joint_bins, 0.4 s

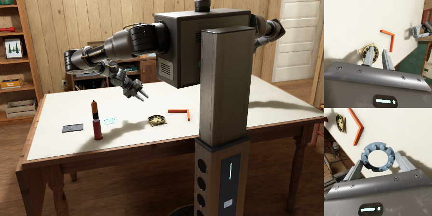R joints 70 71 -112 95 -34 27 -90, 386 -394 858, -1 64 -77, 42 -70 -58, 93. L joints 69 35 -100 97 -32 6 -66, 493 70 900, 0 -71 -71, -51 -61 61, 24. Torso joints 826. Base. Camera -957 743 1509, 81 -44 -39, -49 -87 -3

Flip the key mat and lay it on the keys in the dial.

91 104 150 115 185 179 158 202 92 113 148 126 172 142 151 57 128 128 128 128
